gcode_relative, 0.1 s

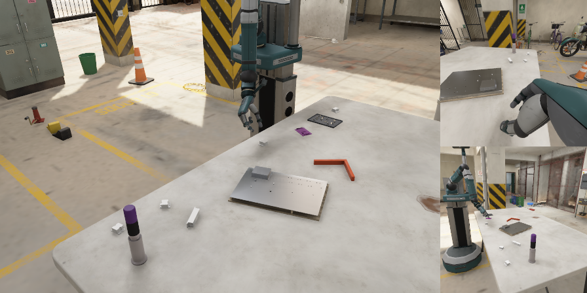R 431 413 124, -11 62 -78, 99 0 -14, 20, tips 15 22 125, 15 71 126, 6 44 74. Base. Camera 1433 1451 815, -54 -69 -48, -78 63 -4

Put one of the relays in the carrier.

G91 G1 X-2.4 Y2.1 Z0.5 A0.0 B-0.1 C0.7 S19.6
